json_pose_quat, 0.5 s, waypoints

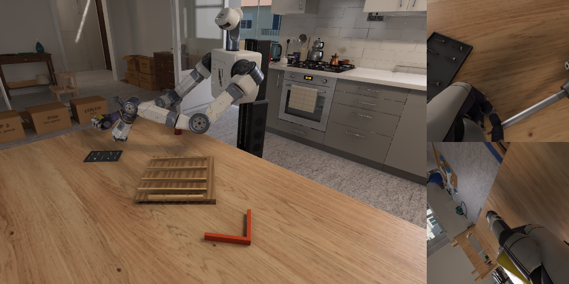R 798 -155 110, 84 32 43, 51 -22 -83, 0, tips 68 94 79, 22 56 92, 5 49 88, -11 45 83, -29 49 78. L 668 -18 23, -19 -60 -78, -84 -31 45, 0, tips 17 -41 106, 19 -53 108, 6 -45 63, -10 -43 56, -22 -42 51. Base. Camera 750 1241 564, -39 -81 -43, -90 43 1
{"right": {"position": [0.798, -0.155, 0.110], "rotation": [0.587, -0.489, 0.209, -0.610], "gripper": 0.000, "thumb": [0.068, 0.094, 0.079], "index": [0.022, 0.056, 0.092], "middle": [0.005, 0.049, 0.088], "ring": [-0.011, 0.045, 0.083], "little": [-0.029, 0.049, 0.078]}, "left": {"position": [0.668, -0.018, 0.023], "rotation": [0.323, 0.807, -0.489, 0.076], "gripper": 0.000, "thumb": [0.017, -0.041, 0.106], "index": [0.019, -0.053, 0.108], "middle": [0.006, -0.045, 0.063], "ring": [-0.010, -0.043, 0.056], "little": [-0.022, -0.042, 0.051]}, "base": [0.000, 0.000, 0.000]}

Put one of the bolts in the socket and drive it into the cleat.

{"right": {"position": [0.796, -0.151, 0.110], "rotation": [0.588, -0.489, 0.214, -0.608], "thumb": [0.065, 0.095, 0.081], "index": [0.022, 0.054, 0.088], "middle": [0.005, 0.049, 0.082], "ring": [-0.012, 0.045, 0.078], "little": [-0.029, 0.049, 0.076]}, "left": {"position": [0.669, -0.023, 0.026], "rotation": [0.324, 0.806, -0.490, 0.078], "thumb": [0.020, -0.052, 0.099], "index": [0.022, -0.041, 0.098], "middle": [0.006, -0.045, 0.064], "ring": [-0.010, -0.043, 0.057], "little": [-0.021, -0.041, 0.052]}}
